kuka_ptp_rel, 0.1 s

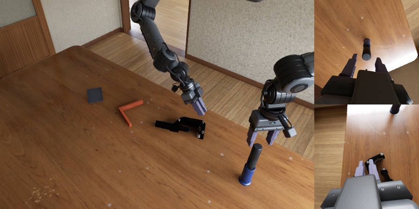R joints 19 27 -71 93 -44 -27 16, 246 42 861, -10 56 -82, 99 17 0, 17. L joints 66 63 -95 109 -68 -18 -2, 379 331 993, 0 0 -100, -70 71 0, 56. Torso joints 779. Base. Camera 1037 435 1664, -58 -48 -66, -63 77 0

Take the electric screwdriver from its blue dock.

L: PTP_REL {A1 -1.07, A2 -0.63, A3 -0.32, A4 -1.33, A5 1.37, A6 -0.44, A7 -0.98}
L: GRIP(51.7)
